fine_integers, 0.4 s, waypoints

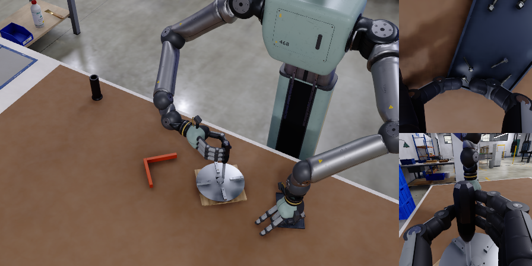R 450 -114 181, 11 99 -4, 99 -11 3, 23, tips 0 -21 145, 23 20 146, 0 19 146, -23 19 147. L 509 173 4, 3 -2 -100, -67 74 -3, 8, tips 0 14 128, 23 -96 135, 0 -12 129, -23 -94 137. Base. Camera 1499 333 1477, -61 -32 -73, -48 88 2
44953,-11390,18146,-13107,-12022,-12888,2266,0,-2094,14470,2303,1971,14625,0,1943,14583,-2303,1885,14674,50859,17285,372,-11243,29149,-463,790,0,1384,12839,2303,-9617,13477,0,-1176,12946,-2303,-9368,13661,0,0,0

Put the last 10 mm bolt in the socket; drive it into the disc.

44873,-11446,17675,-13190,-12015,-12824,764,0,539,13300,2303,382,14033,0,575,14071,-2303,254,14045,50843,17280,269,-11228,29161,-471,712,0,1430,12851,2303,-10294,12892,0,-1157,13046,-2303,-9808,13254,1,7,1
